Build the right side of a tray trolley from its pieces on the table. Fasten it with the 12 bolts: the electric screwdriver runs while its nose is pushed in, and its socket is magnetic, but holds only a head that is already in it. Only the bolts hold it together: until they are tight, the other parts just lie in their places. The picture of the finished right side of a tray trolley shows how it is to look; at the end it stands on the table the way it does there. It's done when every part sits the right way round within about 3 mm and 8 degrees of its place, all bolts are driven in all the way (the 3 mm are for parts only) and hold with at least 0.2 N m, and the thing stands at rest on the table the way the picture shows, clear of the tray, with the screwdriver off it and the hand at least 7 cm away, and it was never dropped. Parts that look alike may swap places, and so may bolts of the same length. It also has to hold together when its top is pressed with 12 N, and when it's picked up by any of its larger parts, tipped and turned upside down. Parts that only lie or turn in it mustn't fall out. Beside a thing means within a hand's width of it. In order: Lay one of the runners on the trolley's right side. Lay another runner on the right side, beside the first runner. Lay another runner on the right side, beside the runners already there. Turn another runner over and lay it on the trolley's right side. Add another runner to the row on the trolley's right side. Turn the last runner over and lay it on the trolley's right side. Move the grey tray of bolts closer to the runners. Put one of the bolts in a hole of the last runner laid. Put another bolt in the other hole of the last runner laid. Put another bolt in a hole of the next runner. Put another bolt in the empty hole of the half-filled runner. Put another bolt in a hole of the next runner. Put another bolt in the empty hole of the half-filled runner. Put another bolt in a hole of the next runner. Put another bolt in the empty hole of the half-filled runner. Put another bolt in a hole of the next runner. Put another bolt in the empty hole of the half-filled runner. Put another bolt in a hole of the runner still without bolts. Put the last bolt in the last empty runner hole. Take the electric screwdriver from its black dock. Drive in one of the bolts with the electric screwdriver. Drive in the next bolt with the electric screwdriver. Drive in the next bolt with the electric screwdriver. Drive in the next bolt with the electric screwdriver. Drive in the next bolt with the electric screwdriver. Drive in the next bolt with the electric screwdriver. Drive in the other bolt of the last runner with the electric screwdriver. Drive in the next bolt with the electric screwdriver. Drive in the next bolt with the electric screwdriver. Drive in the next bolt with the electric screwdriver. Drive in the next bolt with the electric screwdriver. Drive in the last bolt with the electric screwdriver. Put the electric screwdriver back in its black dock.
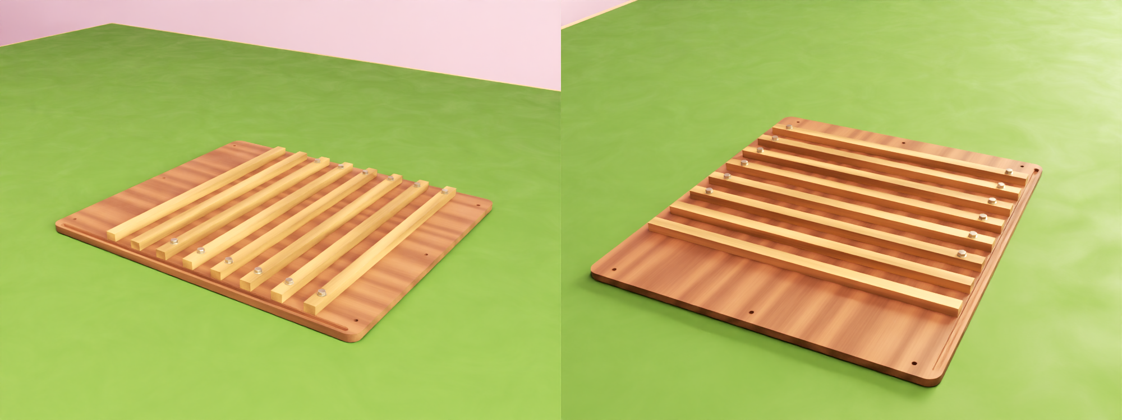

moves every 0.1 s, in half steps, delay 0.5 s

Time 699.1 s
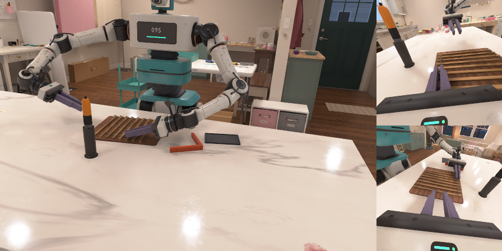C521 R389599551590544494493500400025e343538622 L441614518405529506506499600006e558575563

L500500500500500500507
hold
hold
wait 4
L503490501499500498500
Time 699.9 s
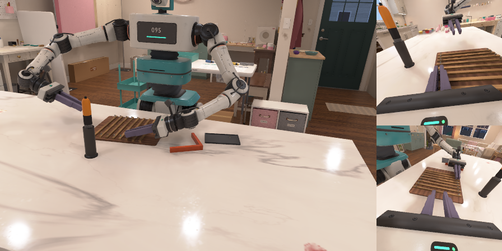C521 R389599551590544494493500400025e343538622 L441614518405529506506499600012e558575563

L509466501501498496500
L528454502501496491487
L566470508505492477500e576430488
L595490516508488466500
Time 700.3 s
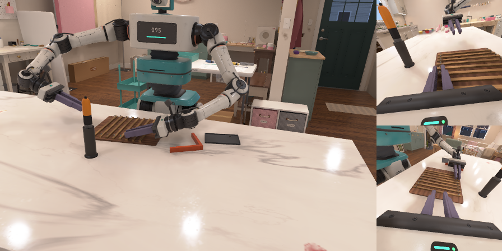C521 R389599551590544494493500400025e343538622 L441614518405529506506499600013e558575563

L608502516507488462500
L610510517509488462500
L613512519509486462500
L613510519509486462500
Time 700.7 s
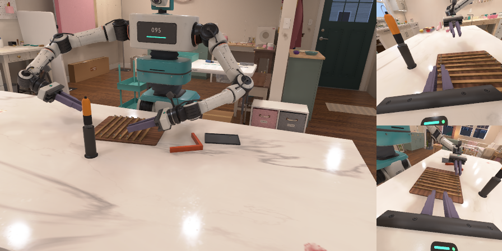C521 R389599551590544494493500400025e343538622 L446607519406535504504498600013e564570562

L611506519511488461500
L612506521510488459500
L614508520508486460500
L614508520509486462500
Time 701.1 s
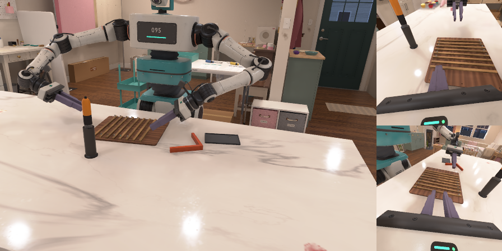C521 R389599551590544494493500400025e343538622 L473608523423563497490493599000e586546564

L615506518511488461500
L616504515510488459500
L615504518508486460500
L615502520508486460500
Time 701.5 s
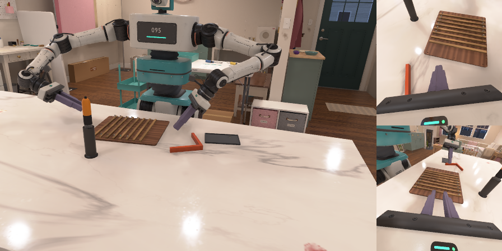C521 R389599551590544494493500400025e343538622 L498610527445583494477492597000e595534572

L616500522510486459500
L603508520509488463500
L573528517507492475500
L542540512504496486500
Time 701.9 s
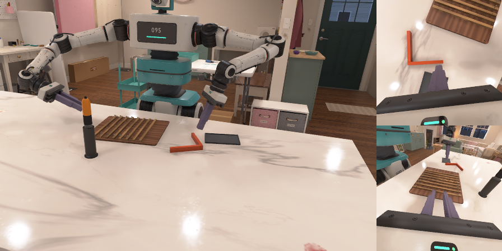C521 R389599551590544494493500400025e343538622 L520611531469595495466494594000e598528577

L516532503502498493500
L504520499
L500514500
L500510500
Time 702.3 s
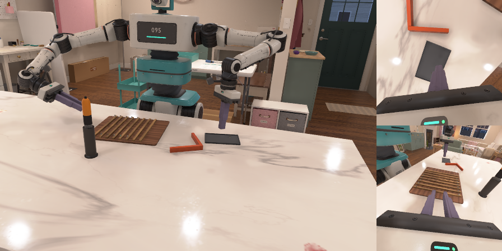C521 R389599551590544494493500400025e343538622 L543612535496600499456499590000e601523582

L503506495
L504502492
L504502492
L503502491
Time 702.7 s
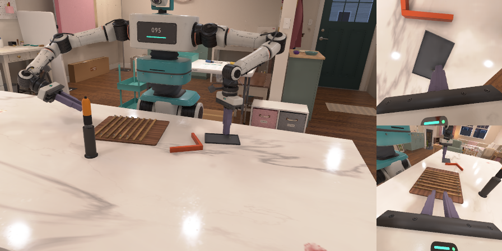C521 R389599551590544494493500400025e343538622 L546619536500600500454500589000e600525581

L505500490
L508500487
L508500487
L506500487
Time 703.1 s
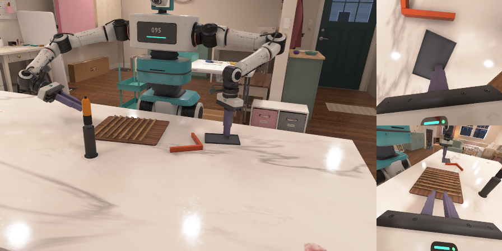C521 R389599551590544494493500400025e343538622 L547620535500600500454500589000e600525581

L506500487
L505494490
L503476495
L507462502
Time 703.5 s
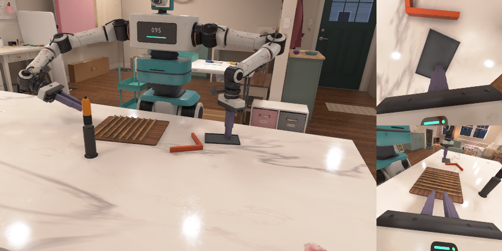C521 R389599551590544494493500400025e343538622 L548620532500600500454500589000e600525580

L525462511
L540470521
L545482523
L538494521
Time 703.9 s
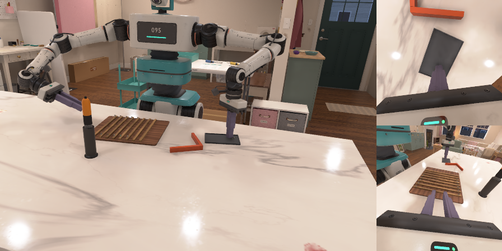C521 R389599551590544494493500400025e343538622 L550619530500600500454500589000e600526580

L520500510
L505502503
hold
hold
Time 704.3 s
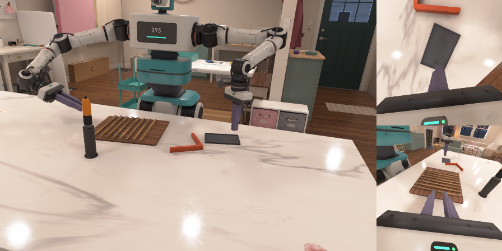C521 R389599551590544494493500400025e343538622 L556611533500600500454500589000e602520585

hold
hold
hold
hold
